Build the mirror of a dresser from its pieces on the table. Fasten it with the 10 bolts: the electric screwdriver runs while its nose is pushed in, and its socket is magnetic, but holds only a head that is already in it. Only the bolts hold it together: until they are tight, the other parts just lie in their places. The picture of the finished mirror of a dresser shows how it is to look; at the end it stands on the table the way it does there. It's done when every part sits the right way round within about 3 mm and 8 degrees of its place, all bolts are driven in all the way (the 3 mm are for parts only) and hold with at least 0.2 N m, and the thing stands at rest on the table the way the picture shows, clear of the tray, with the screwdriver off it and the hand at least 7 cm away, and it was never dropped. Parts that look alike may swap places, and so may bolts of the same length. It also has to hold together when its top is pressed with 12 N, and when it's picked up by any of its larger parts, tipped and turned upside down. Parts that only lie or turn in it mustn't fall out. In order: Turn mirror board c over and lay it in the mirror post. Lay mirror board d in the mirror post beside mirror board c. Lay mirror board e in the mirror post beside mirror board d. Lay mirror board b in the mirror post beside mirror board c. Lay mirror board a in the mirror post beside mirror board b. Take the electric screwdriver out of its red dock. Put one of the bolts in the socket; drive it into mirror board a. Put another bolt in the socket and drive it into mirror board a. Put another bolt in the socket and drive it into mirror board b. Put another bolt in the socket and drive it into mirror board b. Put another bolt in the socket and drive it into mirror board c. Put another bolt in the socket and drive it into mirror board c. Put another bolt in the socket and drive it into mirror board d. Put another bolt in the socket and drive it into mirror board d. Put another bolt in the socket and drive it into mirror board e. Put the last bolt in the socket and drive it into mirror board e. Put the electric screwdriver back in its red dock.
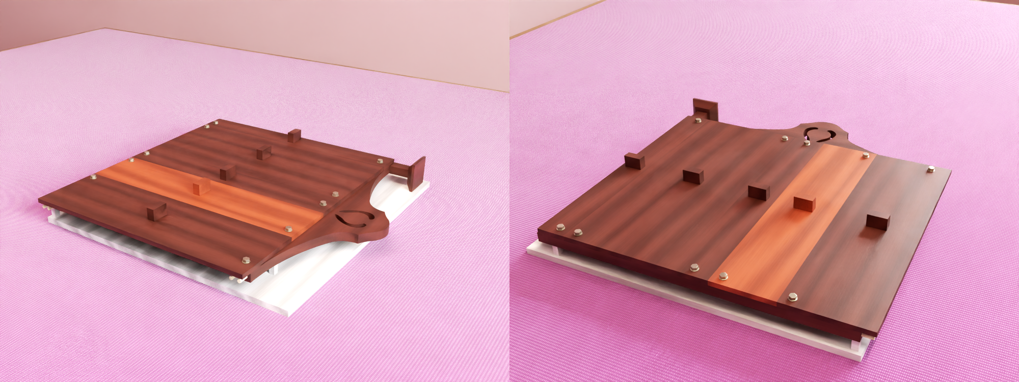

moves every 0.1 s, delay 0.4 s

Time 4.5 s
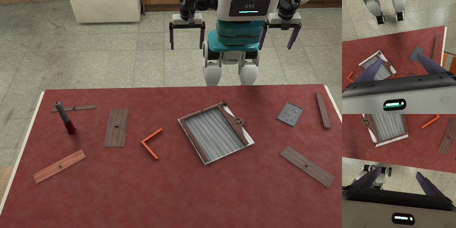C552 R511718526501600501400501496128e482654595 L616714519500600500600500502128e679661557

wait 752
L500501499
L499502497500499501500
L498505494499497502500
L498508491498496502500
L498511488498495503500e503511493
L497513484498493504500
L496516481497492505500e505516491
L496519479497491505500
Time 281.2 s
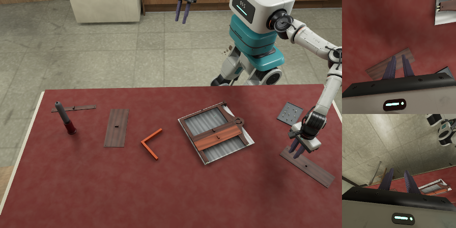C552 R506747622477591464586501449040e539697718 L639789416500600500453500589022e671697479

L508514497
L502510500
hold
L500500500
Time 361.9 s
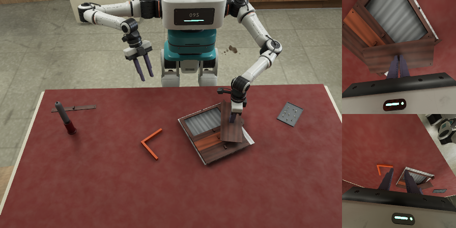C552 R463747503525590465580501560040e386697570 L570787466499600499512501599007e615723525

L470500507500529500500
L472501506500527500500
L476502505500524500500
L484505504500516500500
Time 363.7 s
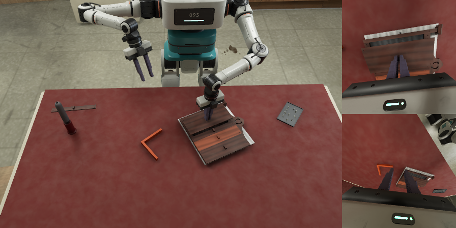C552 R463747503525590465580501560040e386697570 L540791471500600500591500543007e598722519

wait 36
L500500500
L500504500
L500510500
L500511500
L500509500
L500505500
L500503499
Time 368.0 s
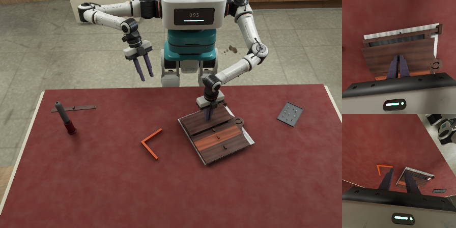C552 R463747503525590465580501560040e386697570 L540791471500600500590500543007e598723519

L500501499500499500500
L500501499
hold
L501501500
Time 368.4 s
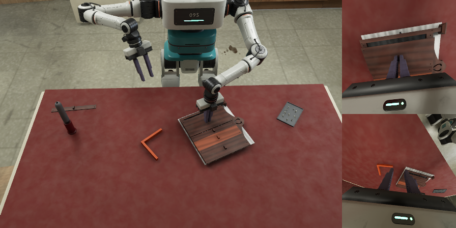C552 R463747503525590465580501560040e386697570 L540795471500600500591500542007e597725519

L501501500
L500502500500500500515
hold
hold
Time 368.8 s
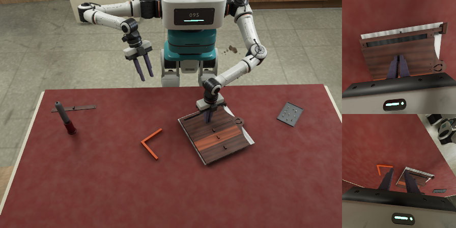C552 R463747503525590465580501560040e386697570 L540796471500600500590500543007e597725519

hold
hold
hold
hold
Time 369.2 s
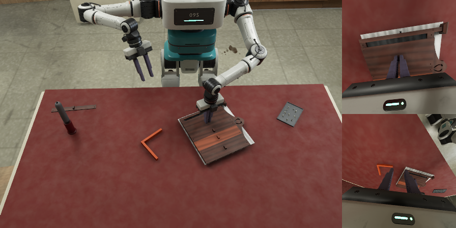C552 R463747503525590465580501560040e386697570 L540796471500600500590500543013e597725519

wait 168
R498501500 L501498500
R491503500501501501500 L501492500
R483506500502503501503 L502484501501497500504
R473510500502504501500 L506476506502491501500
R464514500503504502497 L511472511503484502503
R458516499504505503500 L516474515504478503500
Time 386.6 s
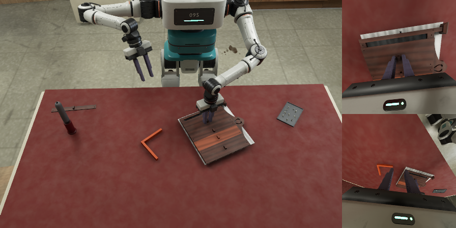C552 R462747503525590465580501560040e386698571 L540796471500600500590500543022e597725519

R455517499505506503495 L519478517505474504500e528501509
R453517499505507503500 L520479518505472504500
R453518499505507503500 L519479518504471504504
R453518499505507504500 L519480517504472505500
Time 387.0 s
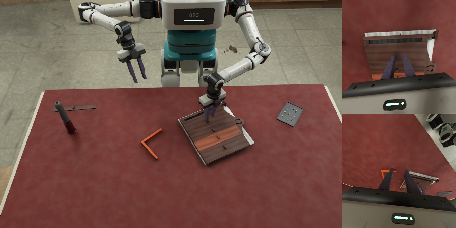C552 R451751503522592467583500556040e384700578 L543787474498600502584501555026e602721520

R453518499505506504497 L519480516504472505506
R453518499505506503507 L519479516503472505500
R453518499504507502500 L519479516502472506500
R453518500504507502500 L519479515501472506500
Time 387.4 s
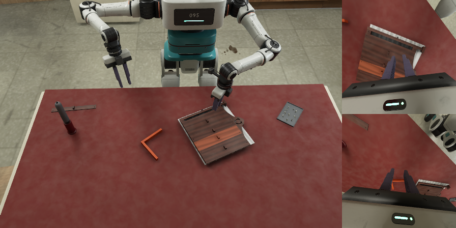C552 R431759502515595473588500548035e384703585 L552777481490599505554501584025e615721525

R454517500505506503496 L520479515501472506503
R454517499505506503500 L520479515500472506500
R454517499505506503495 L520478515499472506500
R454517499505506502505 L520478515499472505500
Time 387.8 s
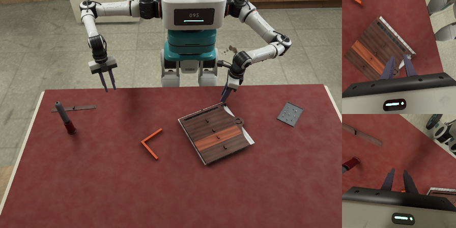C552 R410767502509597479592500539032e383704588 L560767489479598502513501599031e630720534

R454517499505507502500 L521479514499472505504
R454517498505507502500 L521479513498472505500
R455517498505506502496e503497477 L521480512497473505500
R456517499505506502500 L519482511497477504500
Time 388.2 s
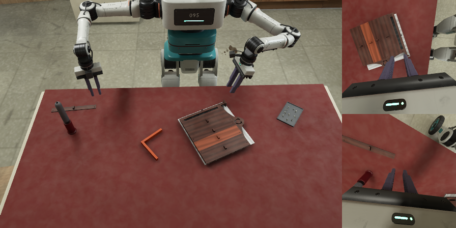C552 R392774501505599485595500531028e384704585 L568759495473596491475502597034e643718547

R458518499504506502495 L516485510498481503500
R465522500504505502500 L511490507499486502500
R475521499503503502500e508505475 L507494504499491501504
R488518498 L503497501
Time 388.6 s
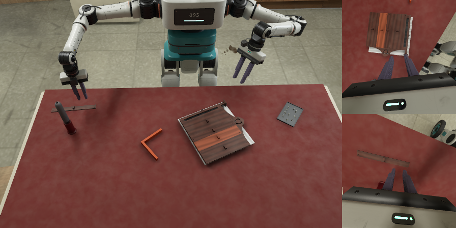C552 R369782501503600494598499521027e385704576 L578748502473592473433501574038e653712562

R497513498 L501499500
hold
R500502500 L500500500500500500504
hold
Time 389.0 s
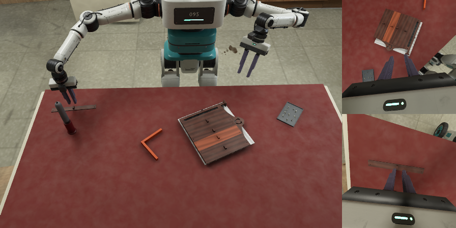C552 R354791500501600500599499513022e388706564 L583744505477591465418501557038e656707570

hold
hold
hold
L500500500500500500503
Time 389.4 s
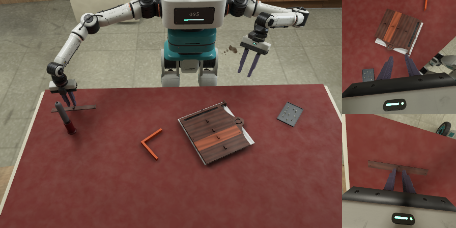C552 R353795500500600500599500513022e389707562 L583743505477591465417501556042e656707571

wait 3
L500500500500500500494
hold
hold
L500500500500500500504
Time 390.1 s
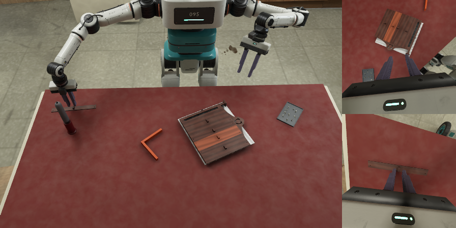C552 R353795500500600500599500513022e389707562 L583743505477591464417501556045e656707571

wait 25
R500501500500501500503
R499505501
R498510502
R499513502500500500494
R500513502
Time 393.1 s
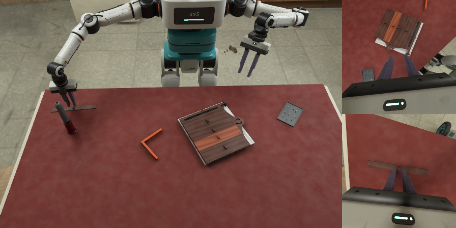C552 R353795500500600500599500513022e389707562 L583743505477591464417501556039e656707571

R500511501
R500509500
R500505499
R500502500
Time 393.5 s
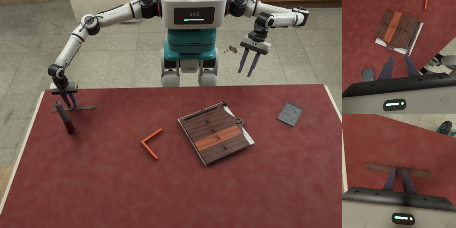C552 R353799501500600500599500512025e389708562 L583743505477591464417501556039e656707571

hold
R500500500500500500481
R500500500
hold
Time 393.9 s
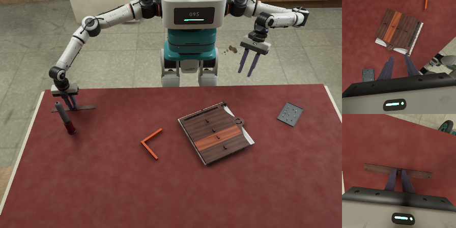C552 R353802501500600500599500512019e390710560 L583743505477591464417501556039e656707571

hold
hold
hold
hold
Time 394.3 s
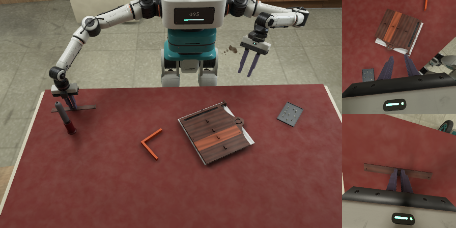C552 R353802501500600500599500513007e390710560 L583743505477591464417501556039e656707571

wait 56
R500496500
R500490500
R500481500
R500474500
R500468500
R500464500
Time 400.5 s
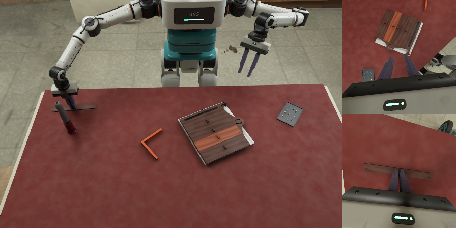C552 R353802501500600500599500512007e390710561 L583743505477591464417501556039e656707571

R500465500
R501469500
R500476500
R500483500
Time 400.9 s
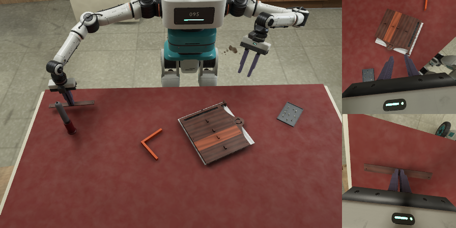C552 R353791501500600500599500513007e388706564 L583743505477591464417501556039e656707571

R500491500
hold
hold
hold
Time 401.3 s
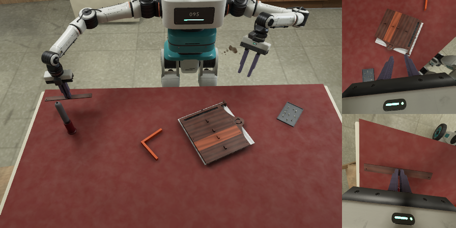C552 R353778501500600500599500513007e387703567 L583743505477591464417501556039e656707571

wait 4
R501501500 L500501500
R501506500 L500507500e500506501
R500515500e500514501 L500515500e500515501
R500521500e500523501 L500521500e500522500
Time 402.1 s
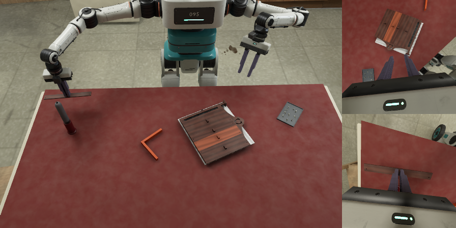C552 R353775501500600500599500513007e387702567 L583743505477591464417501556039e656707571

R499523500e500524501 L500523500e500524500
R500519500e500520500 L500519500e500521499
R500513500 L500513500
hold
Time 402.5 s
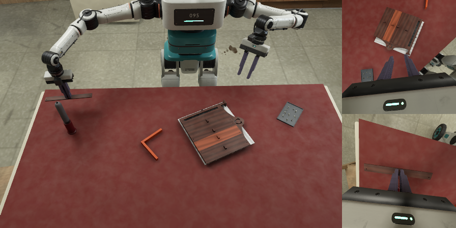C552 R353780501500600500599500513007e387705567 L583748505477591464417501556039e656710571

hold
hold
hold
hold
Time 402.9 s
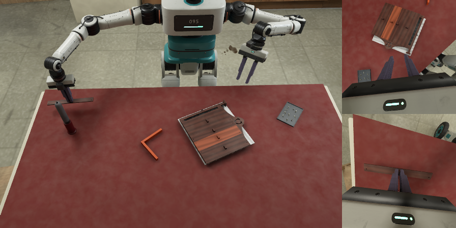C552 R353787501500600500599500513007e387713567 L583755505477591464417501556039e656719571

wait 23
R506500499
R514500499
R524499498500499500500
R533499497500498500500
R542499496500498499500
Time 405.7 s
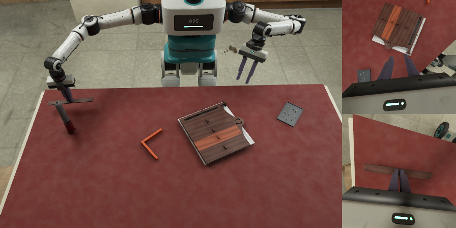C552 R353787501500600500599500513007e387713567 L583755505477591464417501556039e656718571

R547499496500498499500
R550500496500497499500
R550501497500497499500
R550501497500497499500
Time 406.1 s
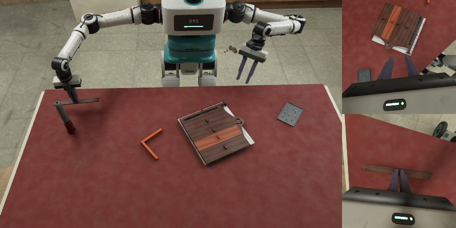C552 R361787500499600500599501514007e386713571 L583755505477591464417501556039e656718571

R552501495501497499500
R552500495501497499500
R551500495500497499500
R550500496500498499500e505497483
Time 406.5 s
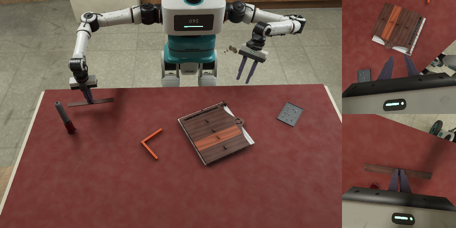C552 R384787499499600500598501518007e385713573 L583755505477591464417501556039e656718571

R551500496500498499500 Le500500501
R551500495500497500500
R551501495500497500500
R550500495500497499500e512498473
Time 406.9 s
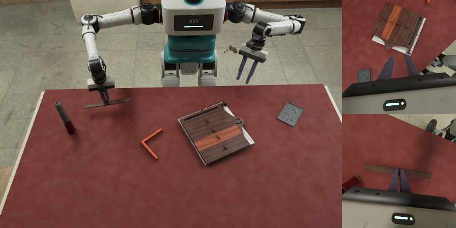C552 R407787497499600500597501522007e386713569 L583755505477591464417501556039e656718571

R549500496500497499500
R550500496500497500500
R550501496500497500500
R550500496e522498469
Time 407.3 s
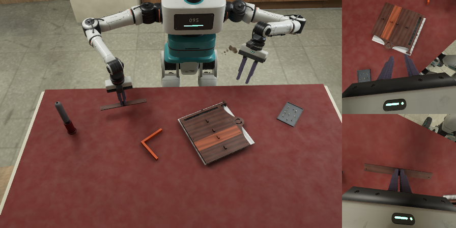C552 R427787495499600500597501526007e390713558 L583755505477591464417501556039e656718571

R551499496500498499500
R551499495500497499500
R550499495500497499500
R550500496499497500500
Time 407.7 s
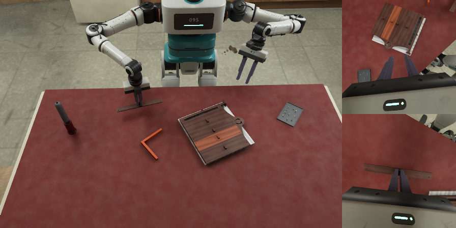C552 R449787494499600501595501530007e398713545 L583755505477591464417501556039e656718571

R551500496499497500500e536499473
R551500496500497499500
R550500495500497499500
R550500495
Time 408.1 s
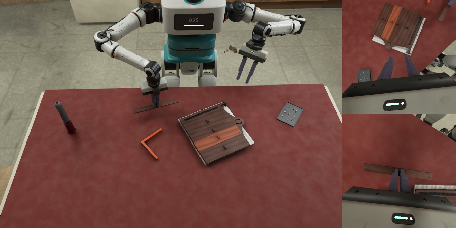C552 R474787492499600501594501534007e411713531 L583755505477591464417501556039e656718571

R550500496499498500500
R551499496499497499500
R550500495499497499500
R547501495500497499500
